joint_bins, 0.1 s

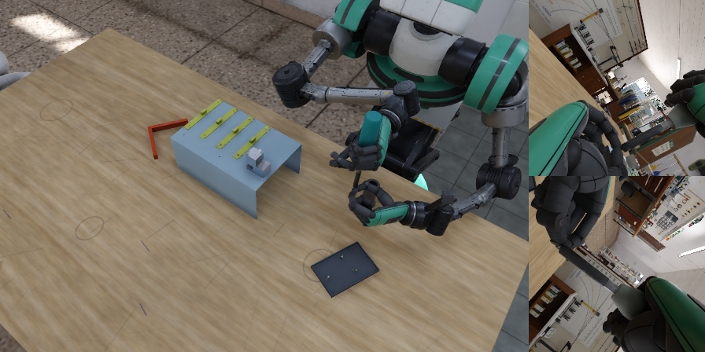R joints 91 7 -68 104 -2 -100 -24, 590 26 323, 74 -66 -11, 65 75 -14, 0, tips 15 52 119, 23 44 124, 5 36 118, -9 39 72, -22 37 69. L joints 25 25 -11 108 108 -41 30, 544 60 210, -11 -97 22, -99 11 0, 0, tips 17 -39 106, 20 -52 108, 6 -44 68, -10 -41 60, -21 -40 54. Torso joints 159. Base. Camera 1146 260 1013, -50 -38 -78, -60 80 -1

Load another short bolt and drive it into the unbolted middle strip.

128 128 128 128 128 128 128 0 128 128 128 128 128 128 128 128 128 128 128 128 128 128 128 128 127 128 127 128 128 127 0 128 128 128 128 128 128 128 128 128 128 128 128 128 128 128 128 128 128 128
